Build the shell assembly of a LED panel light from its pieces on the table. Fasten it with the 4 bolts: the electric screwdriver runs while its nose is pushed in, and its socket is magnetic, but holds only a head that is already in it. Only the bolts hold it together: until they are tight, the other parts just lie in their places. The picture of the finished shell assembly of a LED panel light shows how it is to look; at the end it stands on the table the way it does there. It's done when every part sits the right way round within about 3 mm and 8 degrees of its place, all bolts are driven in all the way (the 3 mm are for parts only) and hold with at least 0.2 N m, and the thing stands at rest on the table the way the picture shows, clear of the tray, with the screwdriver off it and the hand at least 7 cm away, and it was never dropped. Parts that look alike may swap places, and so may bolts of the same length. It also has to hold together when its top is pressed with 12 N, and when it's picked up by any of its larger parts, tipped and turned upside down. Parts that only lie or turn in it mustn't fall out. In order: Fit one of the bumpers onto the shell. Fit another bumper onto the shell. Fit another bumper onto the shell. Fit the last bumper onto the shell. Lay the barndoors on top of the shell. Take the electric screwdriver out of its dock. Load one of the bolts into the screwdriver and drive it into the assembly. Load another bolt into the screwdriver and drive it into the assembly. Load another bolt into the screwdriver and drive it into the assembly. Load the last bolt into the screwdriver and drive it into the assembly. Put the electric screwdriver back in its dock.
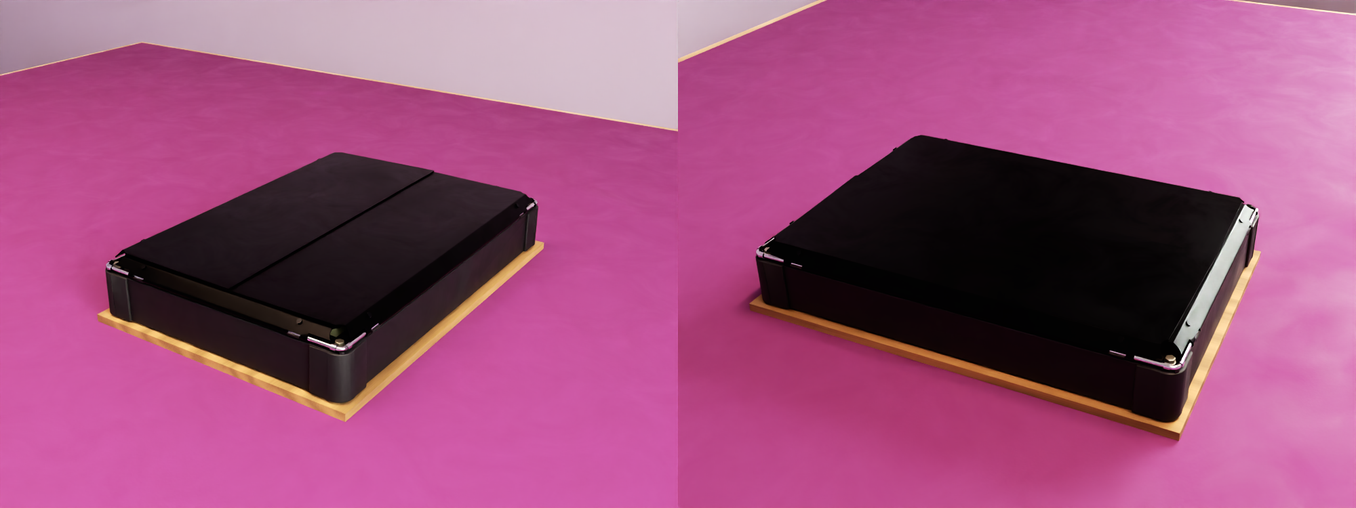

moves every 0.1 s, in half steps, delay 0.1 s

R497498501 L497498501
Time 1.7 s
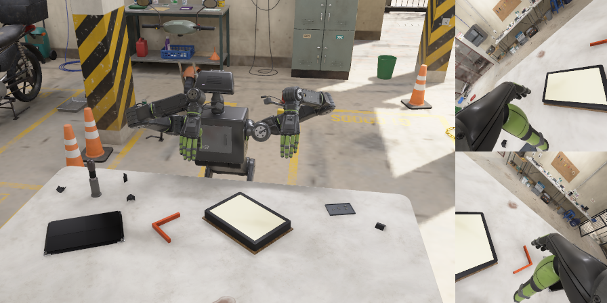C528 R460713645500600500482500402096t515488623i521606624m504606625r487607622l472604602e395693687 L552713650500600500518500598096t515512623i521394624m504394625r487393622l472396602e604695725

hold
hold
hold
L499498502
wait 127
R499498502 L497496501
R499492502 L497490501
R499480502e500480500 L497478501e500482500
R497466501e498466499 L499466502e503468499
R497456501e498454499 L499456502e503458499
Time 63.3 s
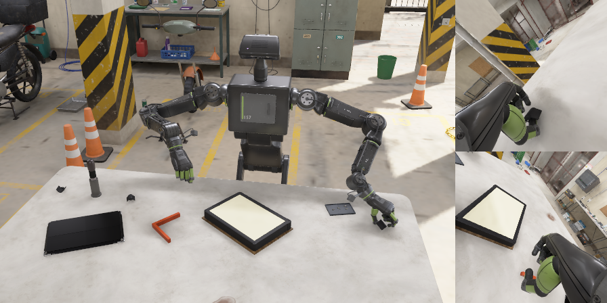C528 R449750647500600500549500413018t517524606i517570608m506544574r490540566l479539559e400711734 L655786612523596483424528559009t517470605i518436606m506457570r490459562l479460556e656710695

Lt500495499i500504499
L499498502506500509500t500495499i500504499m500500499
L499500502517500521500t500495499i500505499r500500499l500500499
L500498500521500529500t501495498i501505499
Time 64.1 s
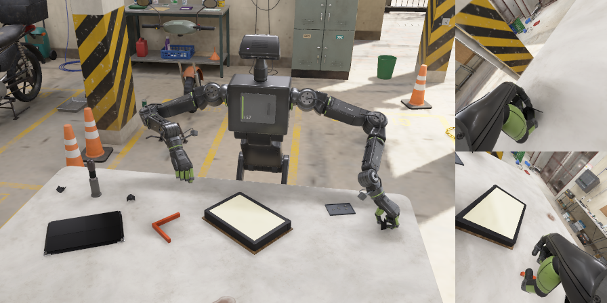C528 R449750647500600500549500413018t517524606i517570608m506544574r490540566l479539559e400711734 L655787612501600499421501561000t519460604i519445605m506456568r490459561l478460555e656707694

L499496502500500500500t500491496i501509496m500500499l500500499
Lt501490495i502510495
Lt501489494i502511494r500499499
Lt501488493i502512493
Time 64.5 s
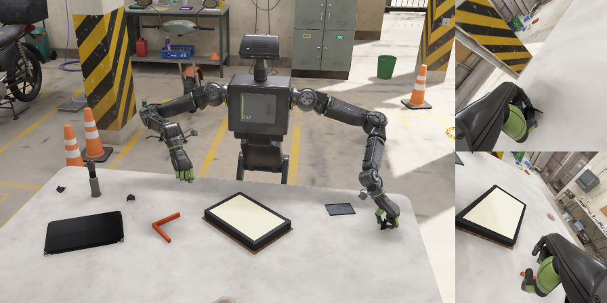C528 R449750647500600500549500413018t517524606i517570608m506544574r490540566l479539559e400711734 L655787612501600500421500561000t518460605i519446607m506456567r490459560l478460554e656707694

Lt501487492i503512492m500500499
Lt501486492i502513491r500500499l501499499
Lt501485491i502514491
Lm500500499
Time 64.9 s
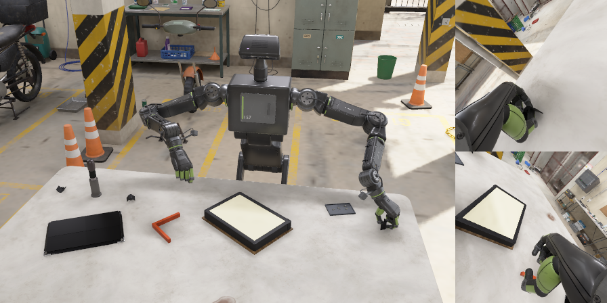C528 R449750647500600500549500413018t517524606i517570608m506544574r490540566l479539559e400711734 L655787612501600500421500561000t518460605i519446607m506455566r490458559l479460554e656707694

Lt501489494i502510494
Lt500497498i500503498
Lt500502500i500499500m500500501
Lt500504500i499496500m500500501
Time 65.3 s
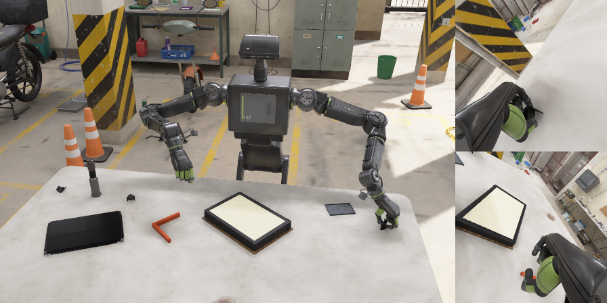C528 R449750647500600500549500413018t517524606i517570608m506544574r490540566l479539559e400711734 L655787612501600500421500561000t518459606i519446607m506455566r490458559l479459553e656707694

Lt500506501i499494500r500500501l500500501
Lt499506500i499494500m500500503r500500502l500501502
Lm500500502r500500503
Lm500500502r500499503
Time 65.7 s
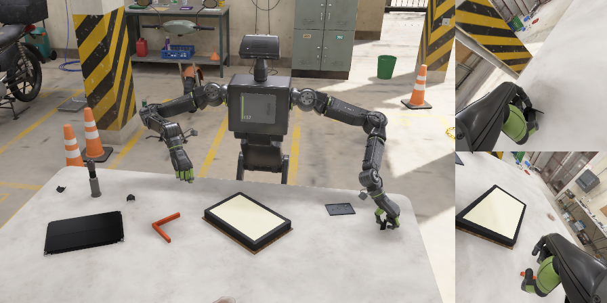C528 R449750647500600500549500413018t517524606i517570608m506544574r490540566l479539559e400711734 L655787612501600500421500561003t518465606i518440607m506455567r490458560l479459554e656707694

L501496503500498500500m500500503r500500502l500500502
L499496504500488500500r500500502
L500494507500474500500m500500502r500500502
L498496511500456500500m500500502r500500502l500500502
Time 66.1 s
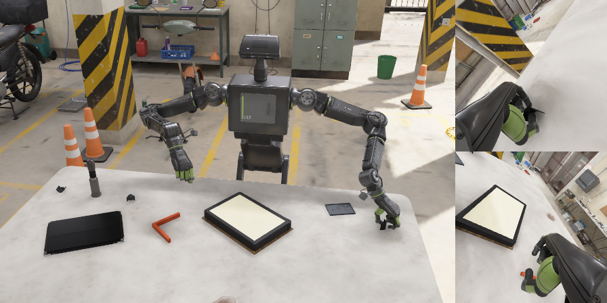C528 R449749647500600500549500413018t517524606i517570608m506544574r490540566l479539559e400711734 L655786612501600500418500558006t517467606i518438608m506456571r490458563l479460556e656707694

L495496514500442500500m500501503r500502502l500501503
L497494515500432500500r500502502
L499492516500430500500e475526466
L498490513500442500500t500497499i500503499m500500499r500500499l500500499
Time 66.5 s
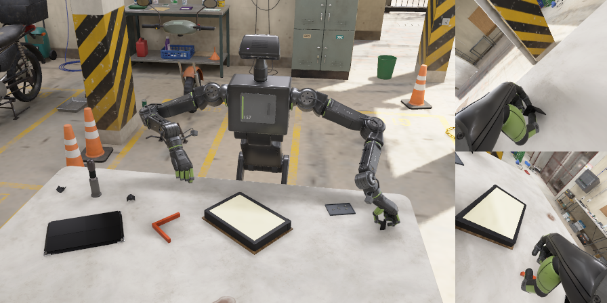C528 R449750647500600500549500413018t517524606i517570608m506544574r490540566l479539559e400711734 L654786615500600500402500521005t517467606i518438608m506457573r490460566l479461559e652712689

L498488511501458498500t501495498i501505498m500500497r500500497l501500497
L498488506501476498500m500500497
L498490503500490500500t500498500m500500497r500500497l501499497
Lt500498500i500502500m500500497r500500497
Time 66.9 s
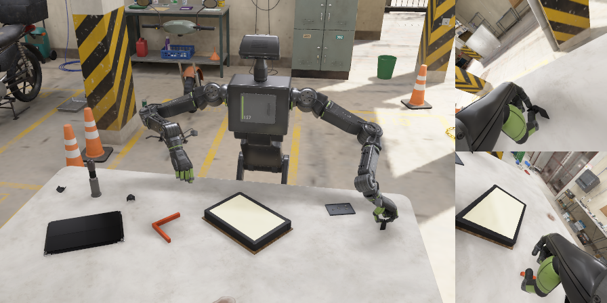C528 R449750647500600500549500413018t517524606i517570608m506544574r490540566l479539559e400711734 L654784617501600500401501488000t518463604i519442606m506457571r490460564l479461557e649715685

Lt500498500i500502500m500500497r500500497l500500498
Lt500497500i500502500m500500497r500500497l500500498
Lt500497499i500502499m500500497r500499497l500500498
Li500503499m500500497r500499497l500499498
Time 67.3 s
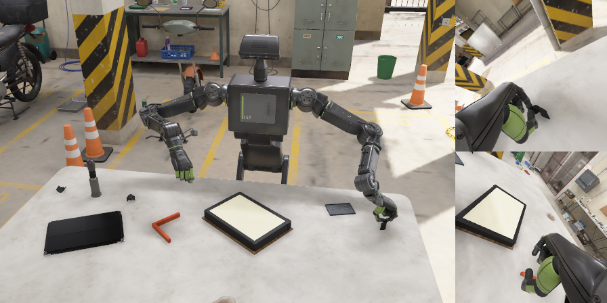C528 R449750647500600500549500413018t517524606i517570608m506544574r490540566l479539559e400711734 L654784617500600500401500487000t518461604i519445606m507457567r490460560l479460554e649715685

Lt500498499l500499498
Lt500498500m500499498r500499498
L499496502l500499499
L499490502t500497499m500499499r500499499
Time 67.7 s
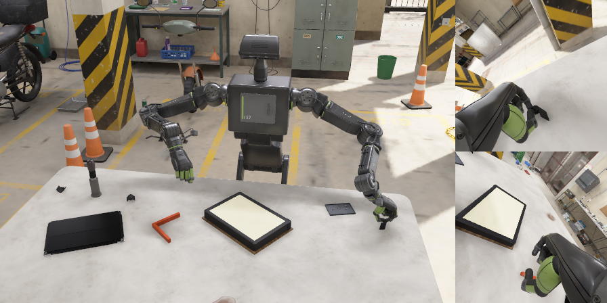C528 R449750647500600500549500413018t517524606i517570608m506544574r490540566l479539559e400711734 L654784617500600500401500487000t518460604i519446606m507456564r490459557l479459552e649715685

L500480500i500503499r500499499
L501470503r499498499
L501464503
L499460502
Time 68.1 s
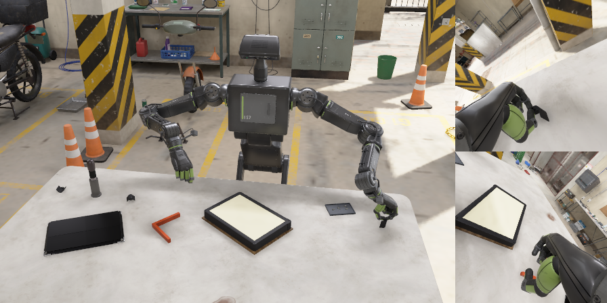C528 R449750647500600500549500413018t517524606i517570608m506544574r490540566l479539559e400711734 L654780617500600500401500487000t518459605i519446606m507455563r490457556l478458551e650714685

L499464502
L499478502
L499492502
hold
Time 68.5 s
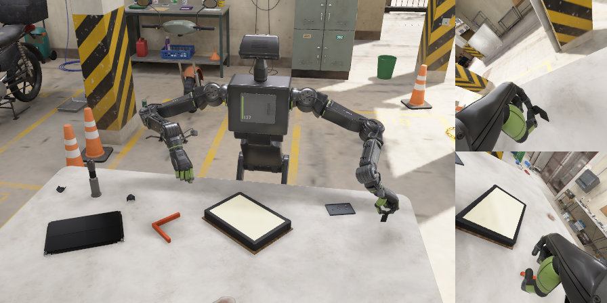C528 R449750647500600500549500413018t517524606i517570608m506544574r490540566l479539559e400711734 L654774617500600500401500487000t518459605i519446606m507455563r489457556l478458551e651712686

hold
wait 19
Lt501497499
hold
Li501504499
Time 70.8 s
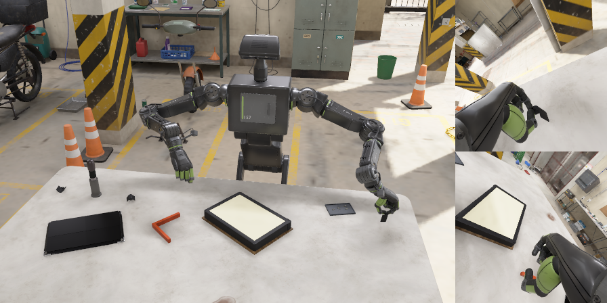C528 R449750647500600500549500413018t517524606i517570608m506544574r490540566l479539559e400711734 L654774617500600500401500487000t518459605i519446606m507455563r489457556l478458551e651712686

hold
hold
Lt500496498
Li500504498
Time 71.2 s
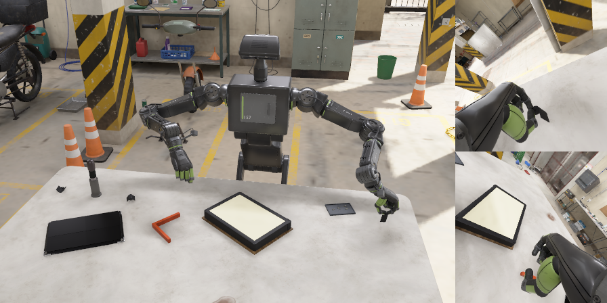C528 R449750647500600500549500413018t517524606i517570608m506544574r490540566l479539559e400711734 L654774617500600500401500487000t518460605i520447607m507455563r489457556l478458551e651712686

hold
hold
L499496502
L492494502500508500500
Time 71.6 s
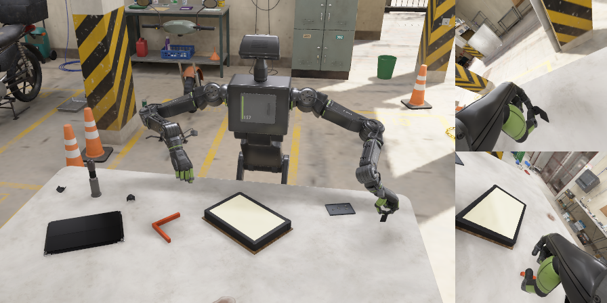C528 R449750647500600500549500413018t517524606i517570608m506544574r490540566l479539559e400711734 L654774617500600500401500487000t518459605i519447607m507455563r489457556l478458551e651712686

L481492504500518500500
L467488506500534500500
L454482507500546500500
L444480508500552500500
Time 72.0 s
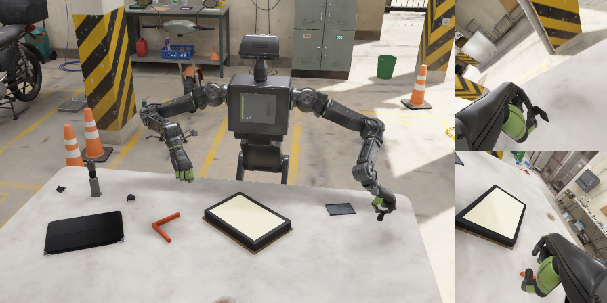C528 R449750647500600500549500413018t517524606i517570608m506544574r490540566l479539559e400711734 L650773617500600500400500501000t518459605i519447607m507455563r489457556l478458551e652710687

L442480507500556500500
L441480505500558500500
L439480507499558502500
L438480509499558502500
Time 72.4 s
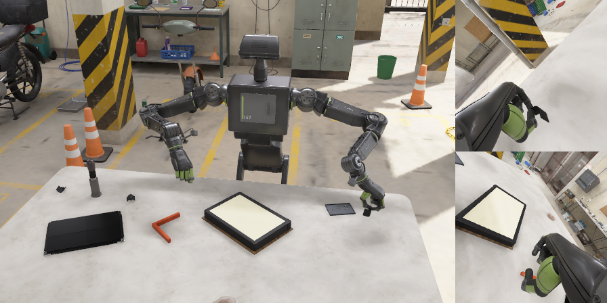C528 R449750647500600500549500413018t517524606i517570608m506544574r490540566l479539559e400711734 L638769618501600500409501541000t518459605i519447607m507455563r489457556l478458551e655706692

L438480509500558500500
L438480509500558500500
L438478506499558502500
L438478506501558503500
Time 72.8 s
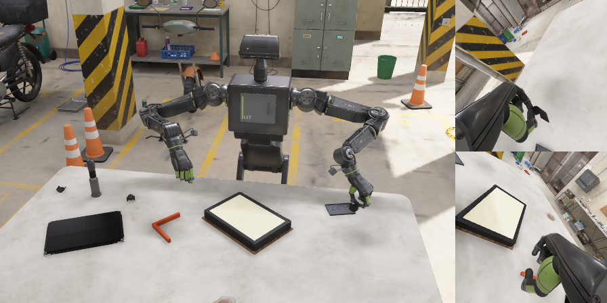C528 R449750647500600500549500413018t517524606i517570608m506544574r490540566l479539559e400711734 L624765620501600500435501576000t518459605i519447607m507455563r489457556l478458551e658701695

L438478506502558501500t501496499
L438476506500558500500
L441476505499556502500
L442478507499558502500t501495498
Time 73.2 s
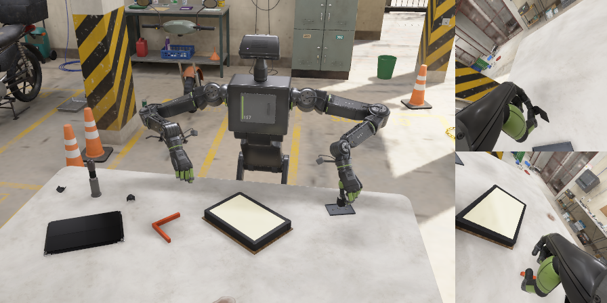C528 R449750647500600500549500413018t517524606i517570608m506544574r490540566l479539559e400711734 L611760621501600500473500596000t518459606i519447607m507455563r489457556l478458551e659698697

L441480508499558502500
L439480507500558500500
L438480506500558500500i501505497
L438480506499558502500
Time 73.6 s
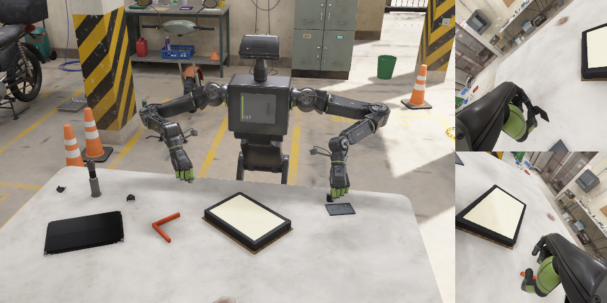C528 R449749647500600500549500413018t517524606i517570608m506544574r490540566l479539559e400711734 L598756622501600500516500599000t518459606i519447607m507455563r489457556l478458551e659698697

L439482507501558503500e490508479
L439482507500558500500
L438482509500558500500
L436490519502554501500
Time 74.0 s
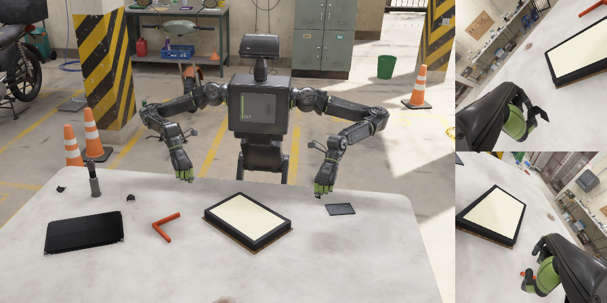C528 R449749647500600500549500413018t517524606i517570608m506544574r490540566l479539559e400711734 L584753623500600500557500582000t518459606i519447607m507455563r489457556l478458551e656700692

L432494529501552503500
L426504541499550502500
L422510551501548503500
L420514554502546504500
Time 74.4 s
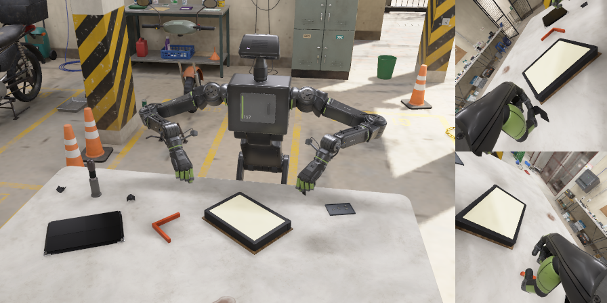C528 R449750647500600500549500413018t517524606i517570608m506544574r490540566l479539559e400711734 L569752628500600500584500554000t518459606i519447607m507455563r489457556l478458551e652706685

L418516553501546506500e464534461
L415518553499546504500
L418518553501544503500
L417520555502544504500
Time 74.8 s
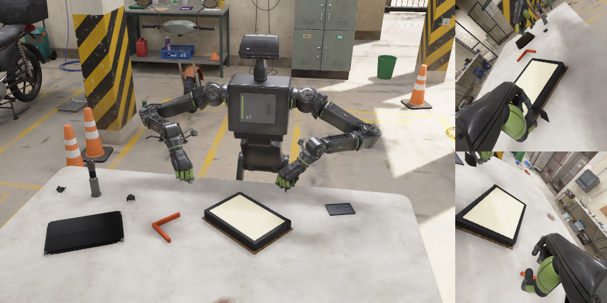C528 R449750647500600500549500413018t517524606i517570608m506544574r490540566l479539559e400711734 L551756640497600501598503522000t518459606i519447607m507455563r489457556l478458551e643714676

L418520556501544506500
L420520554499544504500
L420518554501546503500
L417518555501546503500
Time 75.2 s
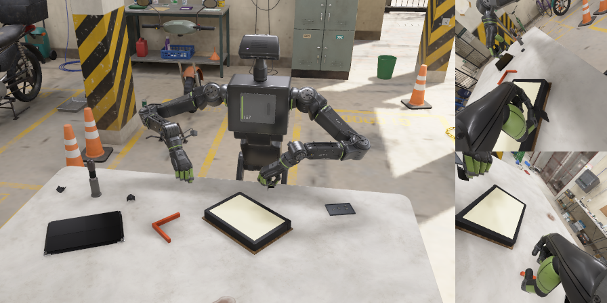C528 R449750647500600500549500413018t517524606i517570608m506544574r490540566l479539559e400711734 L533761651495600503599505489000t518459606i519447607m507455563r489457556l478458551e630723667

L418518553502544504500
L417518555501544506500
L417518555499544504500
L421518552499542504500e402514477
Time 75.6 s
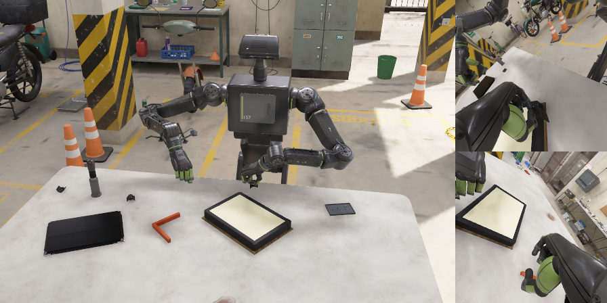C528 R448750647500600500549500413018t517524606i517570608m506544574r490540566l479539559e400711734 L515765663495600506590508456000t518459606i519447607m507455563r489457556l478458551e610730660

L428516548501540503500
L447512534501530503500
L465506522501518503500
L487502513501508503500
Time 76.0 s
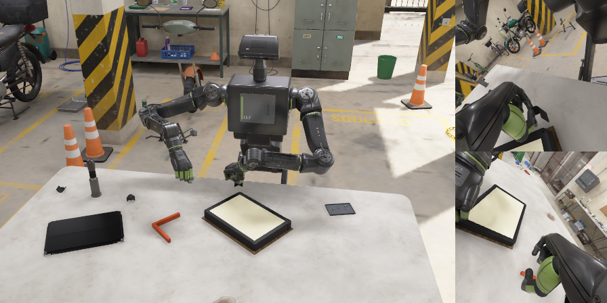C528 R448750647500600500549500413018t517524606i517570608m506544574r490540566l479539559e400711734 L499769672495600508573509432000t518459606i519447607m507455563r489457556l478458551e591733656

L498498506
hold
hold
hold
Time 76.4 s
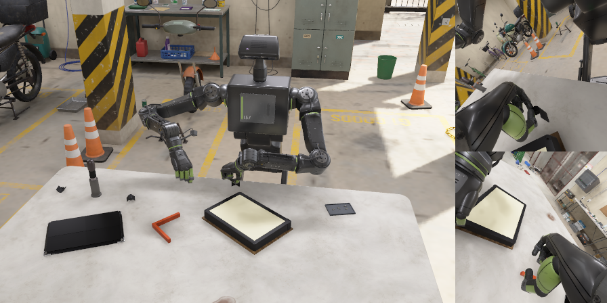C528 R449750647500600500549500413018t517524606i517570608m506544574r490540566l479539559e400711734 L497769674494599508571510430000t518459606i519447607m507455563r489457556l478458551e588733656

hold
L502508497
L505528489
L507538483499500497500
L509532480
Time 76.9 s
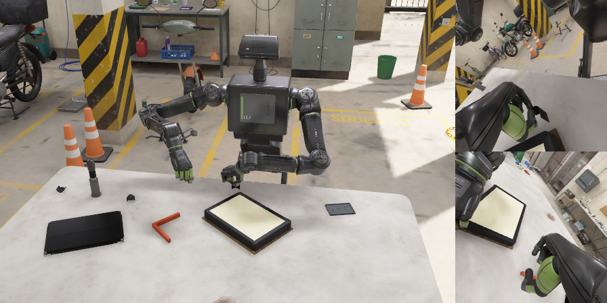C528 R448750647500600500549500413018t517524606i517570608m506544574r490540566l479539559e400711734 L497773672494599508571510430000t518459606i519447607m507455563r489457556l478458551e589734657

L508520481
L510512482
L510506485
L510502485
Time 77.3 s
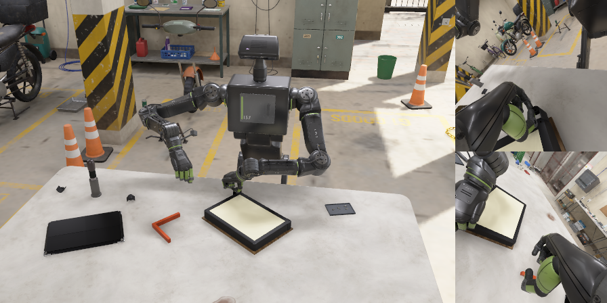C528 R448750647500600500549500413018t517524606i517570608m506544574r490540566l479539559e400711734 L499778668495600508571509430000t518459606i519447607m507455563r489457556l478458551e589735658

L509502487
L510500490
L508500491
L507500493
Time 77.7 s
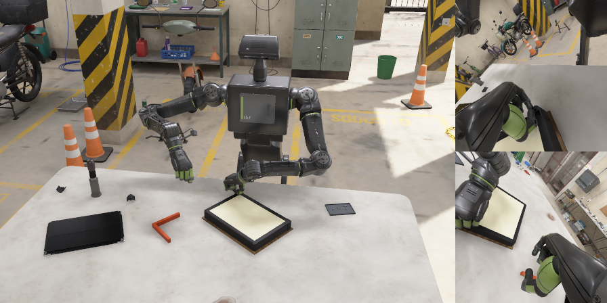C528 R449750647500600500549500413018t517524606i517570608m506544574r490540566l479539559e400711734 L501779665495600508571509430000t518459606i519447607m507455563r489457556l478458551e590735658

L508500496495500497500t500498499i500503499
L507500497486500488500t500499500i500501500
L506500499477502480500t500502500i500498500
L504500498474504478500t500505500i500497499
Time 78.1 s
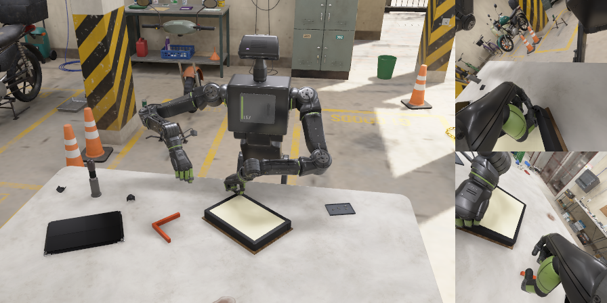C528 R448750647500600500549500413018t517524606i517570608m506544574r490540566l479539559e400711734 L502779664501600502571500429000t518459606i519445608m507455563r489457556l478458551e590734657

L506502499474504478500t500502500i500500499
L506502499476502479500t500503500i500499499
L506504499476502479500t500508502i499494500m500501504r500501502l500501501
L507504497474502478500t499511503i499494500m500500506r500502506l501502505
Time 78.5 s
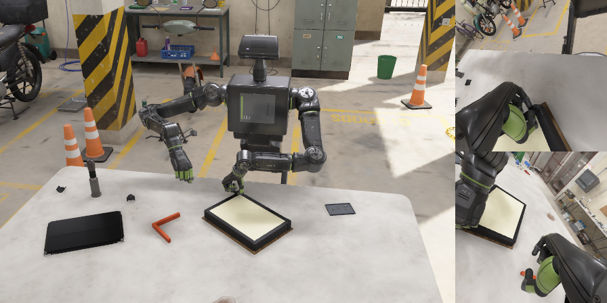C528 R448750647500600500549500413018t517524606i517570608m506544574r490540566l479539559e400711734 L503779663517597483567476430000t518462605i518441607m507455563r489457556l478458551e584728653

L507504497474502478500t499512501i499492500m500500506r500501504l500501503
L503500499476504479500t499509501m500500506r501503504l501502504
L501496503481504482500t499503499i499495500m500501505r501502504l501502503
L500496507490502490500i500499500
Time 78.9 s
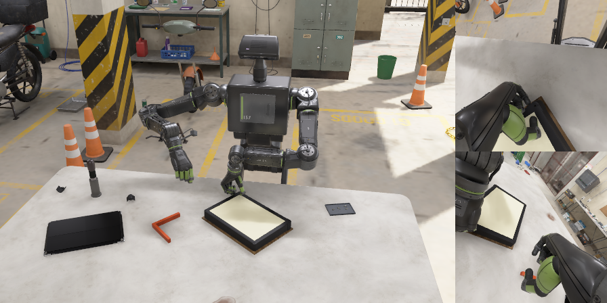C528 R449750647500600500549500413018t517524606i517570608m506544574r490540566l479539559e400711733 L504779661532588465560453435016t517475607i517432607m507456571r490460562l479461556e576724651

L503498509495500497500t500501500i500499500r500500502l500500502
L510496514497500498500t500501500r500500502
L519496518495500497500m500500501
L531496521495500494500r499499501l500499501
